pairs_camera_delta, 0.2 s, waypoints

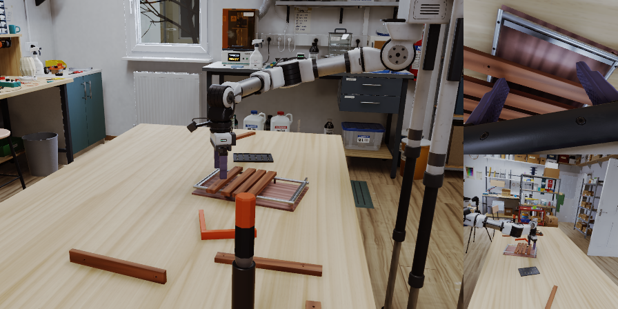R -35 46 1326, -1 96 29, -19 -29 94, 90. Base. Camera 494, 1 -96 -29

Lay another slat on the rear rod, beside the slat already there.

position x=-2 y=-1 z=+3 rotation rx=-0.1 ry=+8.9 rz=+2.7 | base forward=+0 left=+0 turn_left=+0.0
